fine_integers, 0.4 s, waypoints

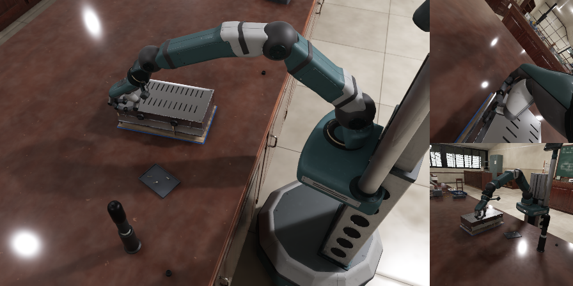R 703 318 114, 0 0 -100, 91 42 0, 4, tips 18 32 107, 18 59 108, 6 43 70. Base. Camera 13 847 944, 34 -53 -78, -84 -53 -1
70312,31777,11373,-16873,-26492,-3,397,1764,3212,10661,1819,5898,10786,644,4320,6976,0,0,0

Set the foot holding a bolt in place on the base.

75191,29765,12299,-17513,-26099,-29,265,1758,3324,10584,1811,5672,10683,643,4328,6998,0,0,1
